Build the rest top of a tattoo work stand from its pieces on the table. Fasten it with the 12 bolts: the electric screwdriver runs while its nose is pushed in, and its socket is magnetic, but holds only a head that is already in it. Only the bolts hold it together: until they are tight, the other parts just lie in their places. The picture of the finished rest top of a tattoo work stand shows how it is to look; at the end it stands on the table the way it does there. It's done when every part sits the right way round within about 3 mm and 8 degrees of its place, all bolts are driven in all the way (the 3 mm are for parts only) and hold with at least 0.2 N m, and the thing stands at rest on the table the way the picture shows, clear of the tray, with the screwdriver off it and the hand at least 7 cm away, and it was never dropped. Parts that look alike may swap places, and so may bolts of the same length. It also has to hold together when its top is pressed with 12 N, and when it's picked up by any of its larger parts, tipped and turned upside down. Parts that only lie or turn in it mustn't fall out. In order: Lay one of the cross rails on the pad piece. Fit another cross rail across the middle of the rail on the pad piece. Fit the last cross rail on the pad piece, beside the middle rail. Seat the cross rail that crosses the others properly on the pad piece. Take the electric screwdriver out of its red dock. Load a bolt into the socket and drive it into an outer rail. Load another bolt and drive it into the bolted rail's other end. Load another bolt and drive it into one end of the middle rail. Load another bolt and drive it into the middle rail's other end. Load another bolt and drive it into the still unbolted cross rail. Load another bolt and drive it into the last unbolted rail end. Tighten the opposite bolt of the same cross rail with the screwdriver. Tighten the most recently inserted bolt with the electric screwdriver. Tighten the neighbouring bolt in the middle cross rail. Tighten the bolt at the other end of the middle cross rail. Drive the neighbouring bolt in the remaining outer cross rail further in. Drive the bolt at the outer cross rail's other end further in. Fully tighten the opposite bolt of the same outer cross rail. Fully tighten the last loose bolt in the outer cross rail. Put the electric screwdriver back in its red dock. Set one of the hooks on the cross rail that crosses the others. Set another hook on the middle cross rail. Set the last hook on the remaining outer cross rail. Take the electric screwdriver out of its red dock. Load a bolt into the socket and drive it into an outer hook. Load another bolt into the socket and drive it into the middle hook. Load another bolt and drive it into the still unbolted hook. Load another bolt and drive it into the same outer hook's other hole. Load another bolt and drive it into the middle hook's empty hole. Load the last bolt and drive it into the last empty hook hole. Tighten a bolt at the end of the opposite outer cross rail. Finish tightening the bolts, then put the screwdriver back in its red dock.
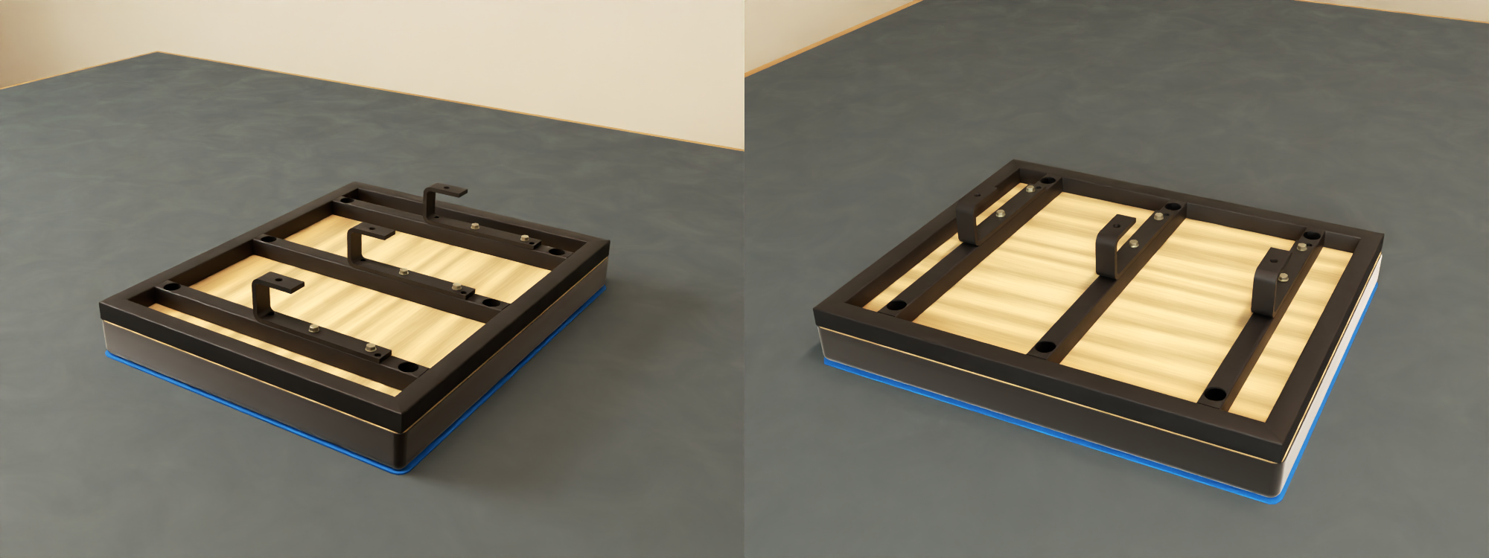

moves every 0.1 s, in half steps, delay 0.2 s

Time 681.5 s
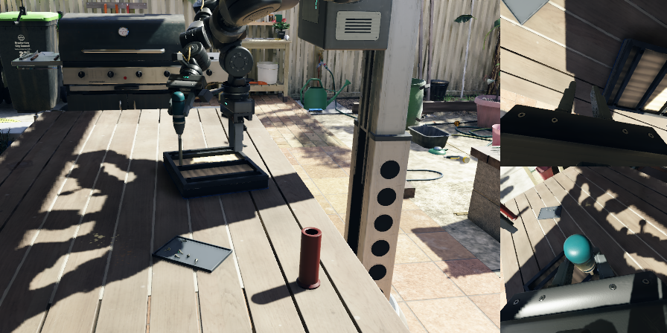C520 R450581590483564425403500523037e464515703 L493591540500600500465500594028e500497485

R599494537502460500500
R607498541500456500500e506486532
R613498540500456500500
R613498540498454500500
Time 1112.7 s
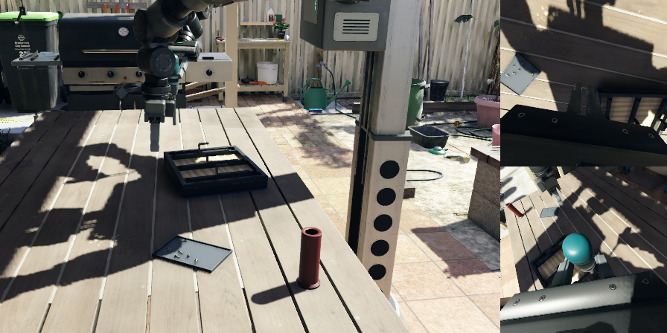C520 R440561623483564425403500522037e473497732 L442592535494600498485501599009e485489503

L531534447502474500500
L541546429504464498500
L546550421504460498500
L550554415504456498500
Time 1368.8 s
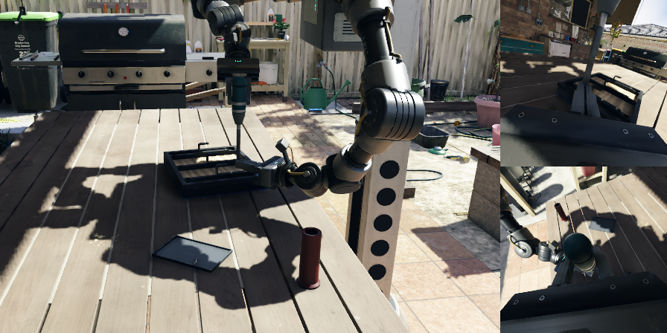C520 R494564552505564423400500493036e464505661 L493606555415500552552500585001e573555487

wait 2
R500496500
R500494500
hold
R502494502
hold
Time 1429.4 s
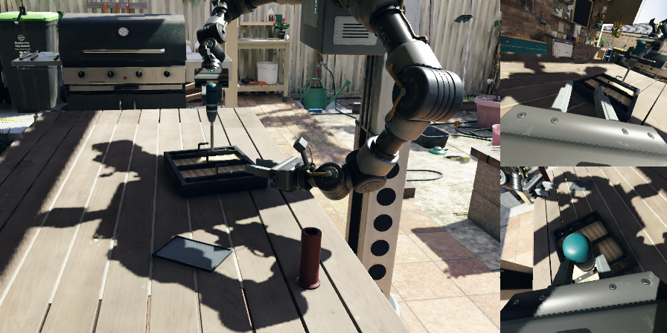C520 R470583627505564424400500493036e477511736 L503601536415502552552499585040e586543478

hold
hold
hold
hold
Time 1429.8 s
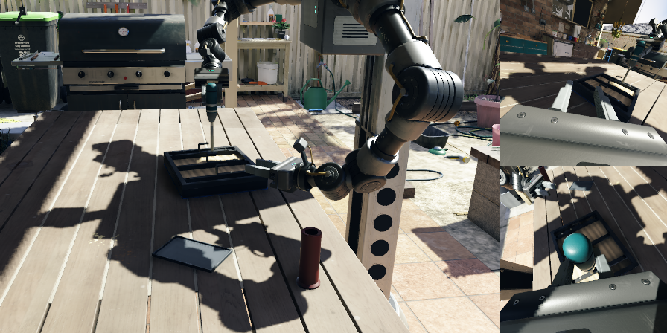C520 R470583627505564424400500493036e477511736 L503601536415502552552499585040e586543478

hold
hold
hold
hold
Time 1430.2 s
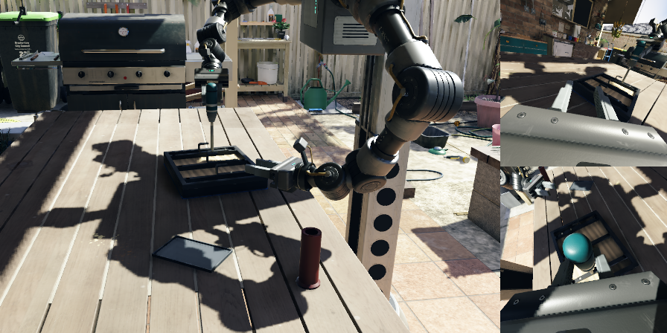C520 R470583627505564424400500493036e477511736 L503601536415502552552499585040e586543478

hold
hold
hold
hold
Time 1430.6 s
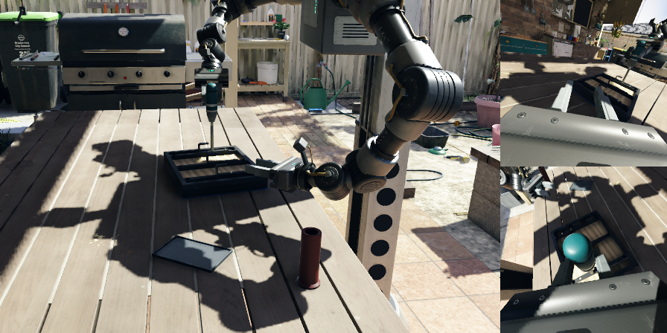C520 R470583627505564424400500493036e477511736 L503601536415502552552499585040e586543478

hold
hold
hold
hold
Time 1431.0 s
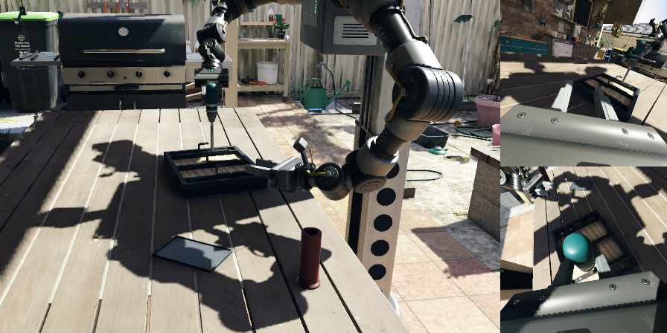C520 R470583627505564424400500493036e477511736 L503601536415502552552499585040e586543478

hold
hold
hold
hold
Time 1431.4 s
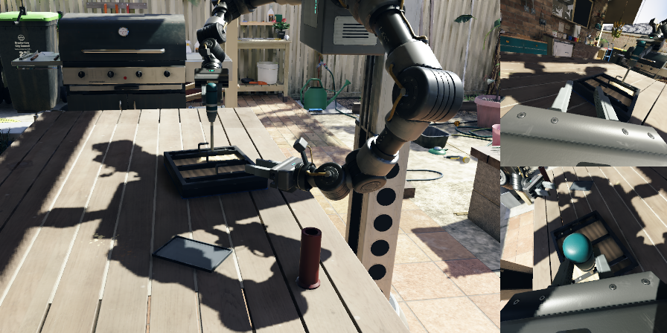C520 R470583627505564424400500493036e477511736 L503601536415502552552499585040e586543478

hold
hold
hold
hold
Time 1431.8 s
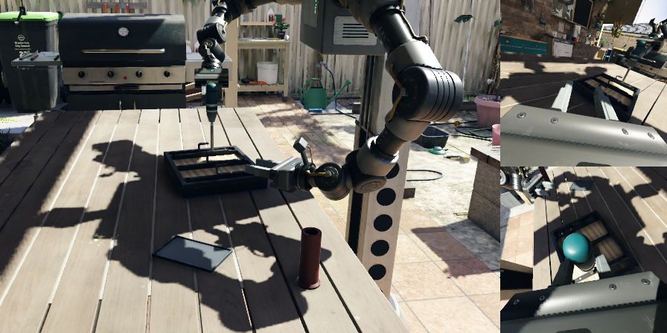C520 R470583627505564424400500493036e477511736 L503601536415502552552499585040e586543478

hold
hold
hold
hold
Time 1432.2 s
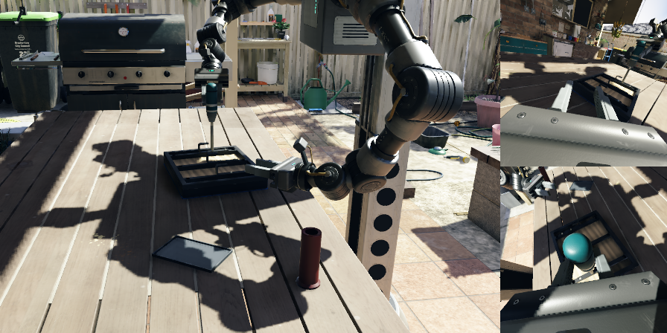C520 R470583627505564424400500493036e477511736 L503601536415502552552499585040e586543478

hold
hold
hold
hold
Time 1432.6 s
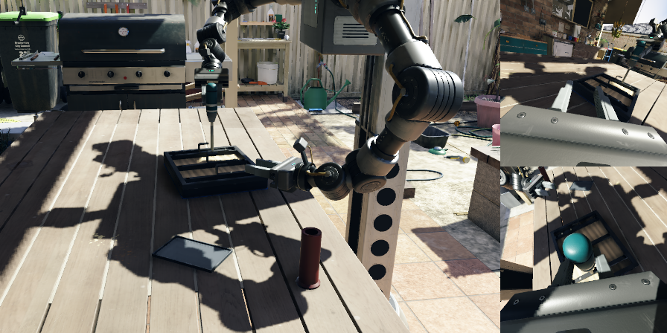C520 R470583627505564424400500493036e477511736 L503601536415502552552499585040e586543478

hold
hold
hold
hold
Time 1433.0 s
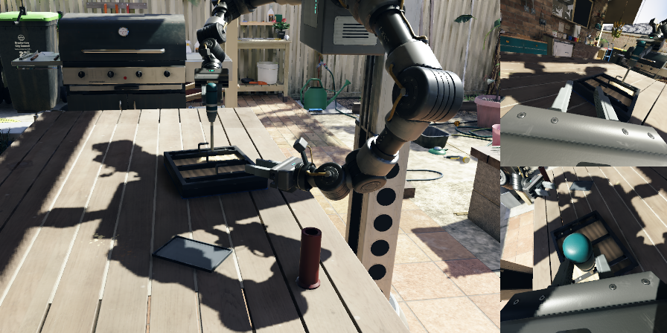C520 R470583627505564424400500493036e477511736 L503601536415502552552499585040e586543478

hold
hold
hold
hold
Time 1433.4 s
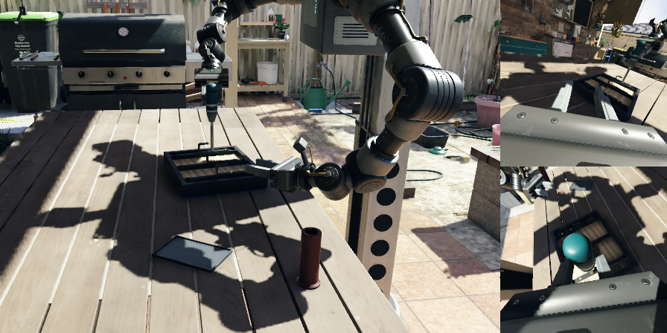C520 R470583627505564424400500493036e477511736 L503601536415502552552499585040e586543478

R502500500
R502498500
hold
R500498500
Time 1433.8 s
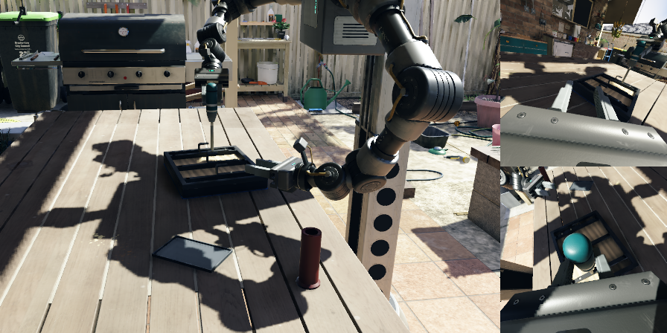C520 R470583627505564424400500493036e478511736 L503601536415502552552499585040e586543478

hold
hold
hold
hold
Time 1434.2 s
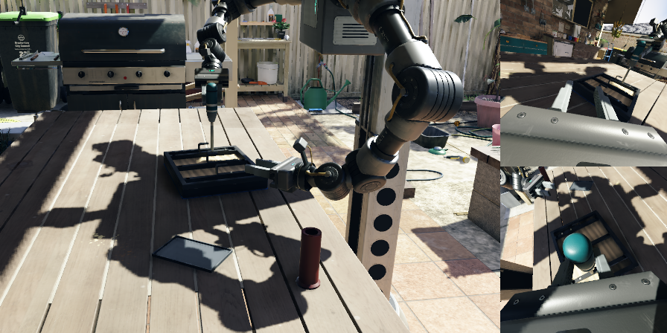C520 R470583627505564424400500493036e478511736 L503601536415502552552499585040e586543478

hold
hold
hold
hold
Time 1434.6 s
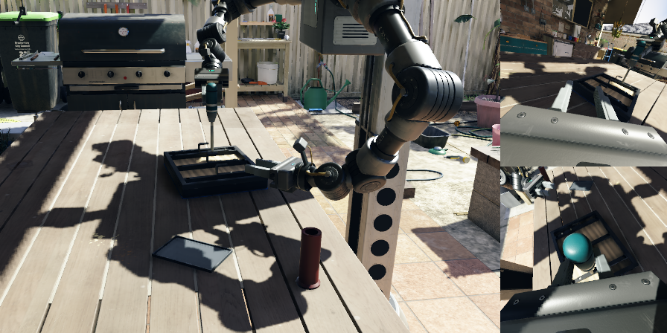C520 R470583627505564424400500493036e477511736 L503601536415502552552499585040e586543478

hold
hold
hold
hold
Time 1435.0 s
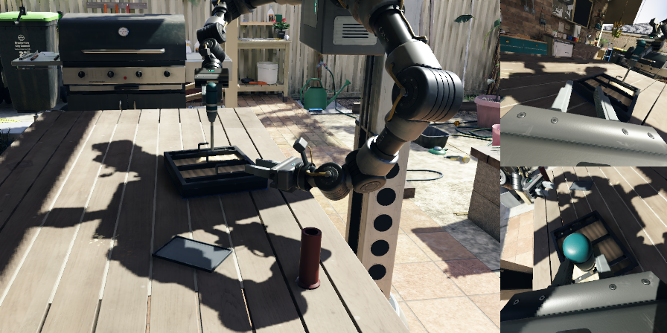C520 R470583627505564424400500493036e477511736 L503601536415502552552499585040e586543478

hold
hold
hold
hold
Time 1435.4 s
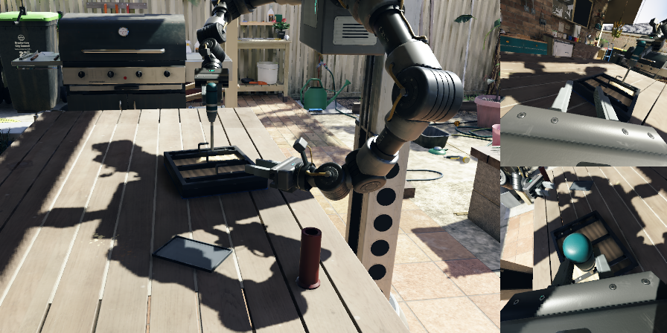C520 R470583627505564424400500493036e477511736 L503601536415502552552499585040e586543478

hold
hold
hold
hold
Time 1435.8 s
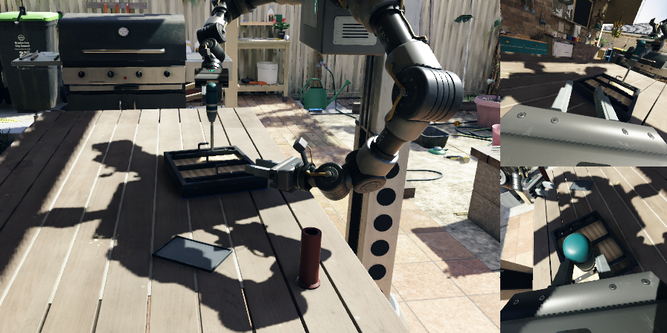C520 R470583627505564424400500493036e477511736 L503601536415502552552499585040e586543478

hold
hold
hold
hold
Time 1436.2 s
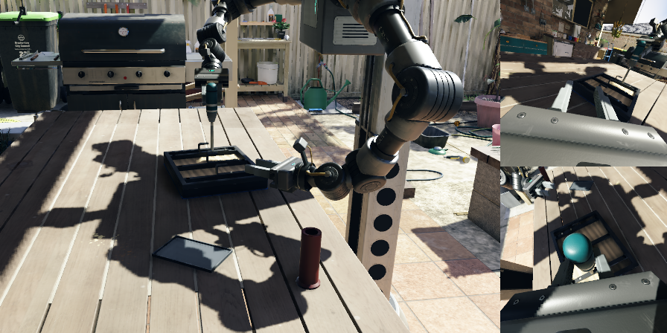C520 R470583627505564424400500493036e477511736 L503601536415502552552499585040e586543478

hold
hold
hold
hold
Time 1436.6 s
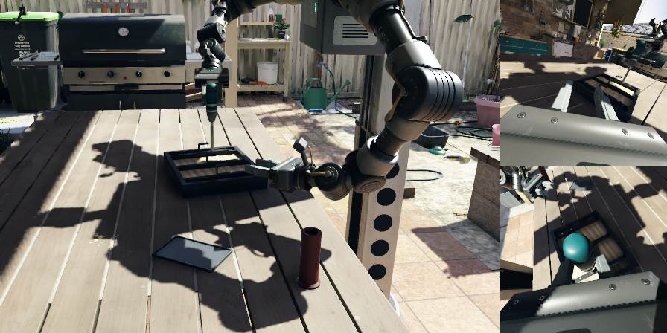C520 R470583627505564424400500493036e477511736 L503601536415502552552499585040e586543478

hold
hold
hold
hold
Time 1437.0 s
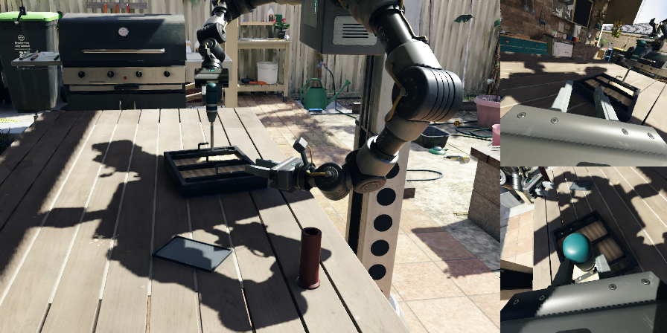C520 R470583627505564424400500493036e477511736 L503601536415502552552499585040e586543478

hold
hold
hold
hold
